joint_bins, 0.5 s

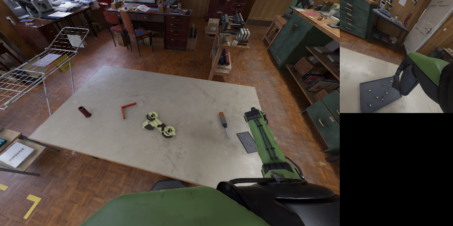R joints 9 42 74 -100 113, 371 -586 864, 2 -13 -99, -58 -81 10, 0, tips 19 41 106, 19 54 107, 6 44 64, -10 42 57. Torso joints 785. Base. Head -5 54. Camera 123 -7 1531, 59 -5 -81, -9 -100 0

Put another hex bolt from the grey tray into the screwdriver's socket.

74 134 176 141 100 0 128 128 128 128 128 128 128 128 128 128 128 128 128 128 128 128 128 128
